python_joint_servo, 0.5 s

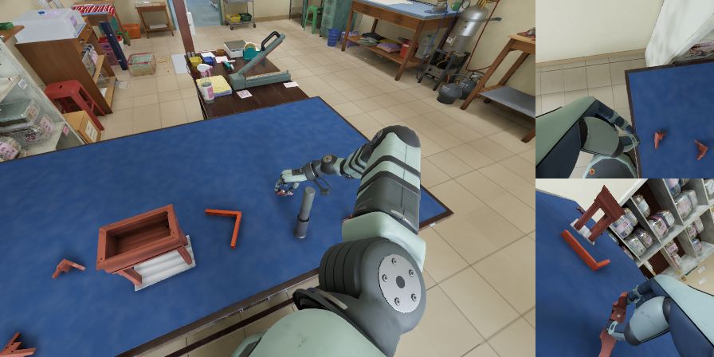R joints 116 74 -8 77 -50 -40 -83, 412 -455 813, 26 32 -91, 69 60 41, 13, tips 12 21 104, 13 56 105, 5 38 53, -8 36 47. L joints 148 37 -10 51 31 -74 43, 522 520 1134, 37 -68 -63, 3 -67 75, 0, tips 13 -32 104, 14 -47 105, 5 -37 62, -8 -34 56. Torso joints 706. Base. Head -47 48. Camera 108 -58 1438, 46 -49 -74, -73 -69 0
right.servo_j([2.028, 1.292, -0.133, 1.337, -0.867, -0.692, -1.447])
right.gripper.move(0.013)
right.move_thumb(0.012, 0.021, 0.104)
right.move_index(0.013, 0.056, 0.105)
right.move_middle(0.005, 0.038, 0.053)
right.move_ring(-0.008, 0.036, 0.047)
left.servo_j([2.577, 0.646, -0.176, 0.894, 0.546, -1.296, 0.744])
left.gripper.move(0.000)
left.move_thumb(0.013, -0.032, 0.104)
left.move_index(0.014, -0.047, 0.105)
left.move_middle(0.005, -0.037, 0.062)
left.move_ring(-0.008, -0.034, 0.056)
torso.move(0.706)
base.move(0.000, 0.000, 0.000)
head.move(-0.814, 0.837)

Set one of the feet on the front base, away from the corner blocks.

right.servo_j([2.057, 1.347, -0.069, 1.350, -0.711, -0.664, -1.112])
right.gripper.move(0.000)
right.move_thumb(0.014, 0.035, 0.100)
right.move_index(0.015, 0.042, 0.101)
right.move_ring(-0.008, 0.035, 0.047)
left.servo_j([2.576, 0.643, -0.178, 0.896, 0.546, -1.294, 0.743])
left.gripper.move(0.001)
left.move_thumb(0.012, -0.032, 0.104)
left.move_index(0.013, -0.047, 0.106)
left.move_middle(0.005, -0.037, 0.063)
head.move(-0.811, 0.837)
